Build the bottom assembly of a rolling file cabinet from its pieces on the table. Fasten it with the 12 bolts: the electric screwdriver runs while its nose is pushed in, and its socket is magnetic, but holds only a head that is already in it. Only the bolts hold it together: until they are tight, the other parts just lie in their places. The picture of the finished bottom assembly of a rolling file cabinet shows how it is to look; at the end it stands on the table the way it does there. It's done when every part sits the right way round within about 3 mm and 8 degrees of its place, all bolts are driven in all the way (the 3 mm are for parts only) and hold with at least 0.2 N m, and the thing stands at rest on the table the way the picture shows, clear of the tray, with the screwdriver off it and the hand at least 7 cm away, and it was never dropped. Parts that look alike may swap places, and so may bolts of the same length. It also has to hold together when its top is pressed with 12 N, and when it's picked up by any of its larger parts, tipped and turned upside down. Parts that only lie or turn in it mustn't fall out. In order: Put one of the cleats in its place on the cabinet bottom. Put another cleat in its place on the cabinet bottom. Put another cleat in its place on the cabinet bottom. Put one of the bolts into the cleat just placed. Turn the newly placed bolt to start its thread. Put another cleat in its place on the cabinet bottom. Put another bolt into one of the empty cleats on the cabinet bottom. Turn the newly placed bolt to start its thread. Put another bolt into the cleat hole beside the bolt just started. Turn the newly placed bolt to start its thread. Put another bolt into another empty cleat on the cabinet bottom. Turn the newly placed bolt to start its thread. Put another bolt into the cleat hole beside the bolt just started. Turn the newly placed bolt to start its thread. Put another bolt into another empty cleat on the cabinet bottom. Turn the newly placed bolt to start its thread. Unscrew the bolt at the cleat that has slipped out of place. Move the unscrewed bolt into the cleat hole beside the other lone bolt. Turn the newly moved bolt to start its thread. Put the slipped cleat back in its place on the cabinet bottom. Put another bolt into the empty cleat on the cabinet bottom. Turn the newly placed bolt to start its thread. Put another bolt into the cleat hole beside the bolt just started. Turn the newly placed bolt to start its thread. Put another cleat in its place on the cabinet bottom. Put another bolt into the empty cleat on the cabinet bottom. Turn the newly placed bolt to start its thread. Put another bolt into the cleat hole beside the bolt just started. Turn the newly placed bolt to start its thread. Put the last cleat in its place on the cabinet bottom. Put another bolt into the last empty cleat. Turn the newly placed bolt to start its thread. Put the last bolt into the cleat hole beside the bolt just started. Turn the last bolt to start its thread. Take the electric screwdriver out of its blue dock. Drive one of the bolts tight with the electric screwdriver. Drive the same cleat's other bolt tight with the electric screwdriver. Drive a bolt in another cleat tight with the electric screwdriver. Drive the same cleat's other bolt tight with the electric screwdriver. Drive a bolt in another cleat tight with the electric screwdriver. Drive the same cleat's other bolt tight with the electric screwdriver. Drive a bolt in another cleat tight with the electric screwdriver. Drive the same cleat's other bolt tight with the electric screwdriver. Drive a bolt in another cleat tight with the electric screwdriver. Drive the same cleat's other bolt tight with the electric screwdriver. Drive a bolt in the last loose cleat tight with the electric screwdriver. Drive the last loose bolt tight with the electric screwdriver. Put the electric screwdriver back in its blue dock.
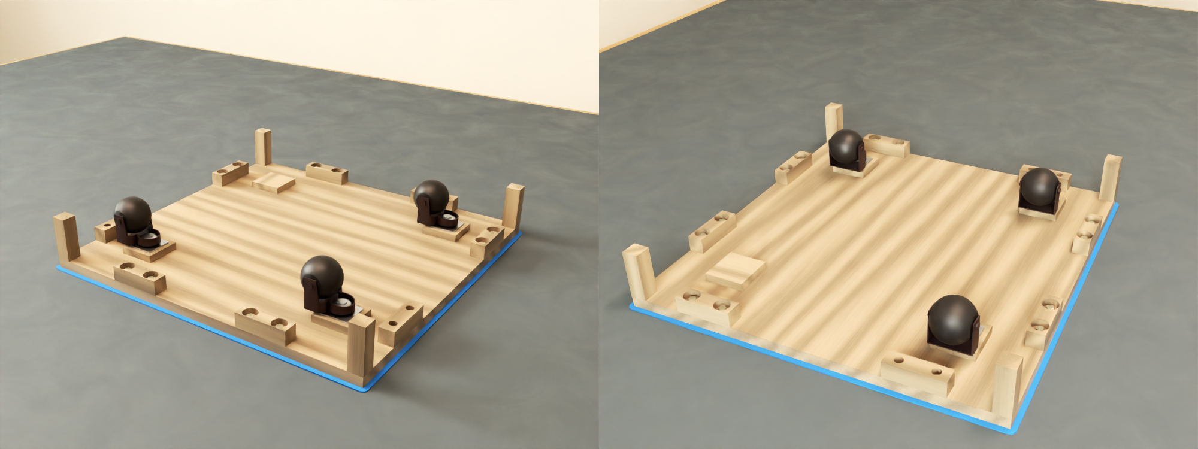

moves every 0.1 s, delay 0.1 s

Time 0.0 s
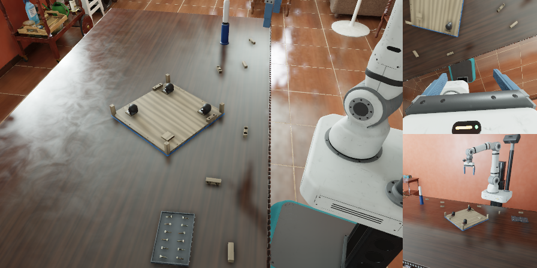C543 R557603492499600500540500592110e615527422

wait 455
R500499500
R500494500
R500490499
R498495495500499499500
R496505491499498498460
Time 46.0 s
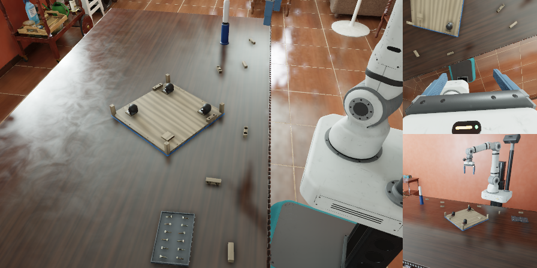C543 R557601492499600500540500592110e615527422

R495522488498497496460
R495536485498497495460
R494544483498497495460
R492546481498496495465
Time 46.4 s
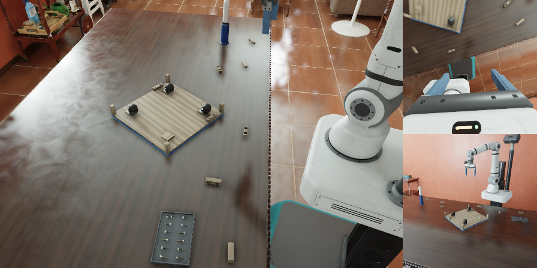C543 R555611486506600498536500593090e612527424

R491547481498496495500
R490548480498496495500
R492549480498496495500
R493549480498496495500
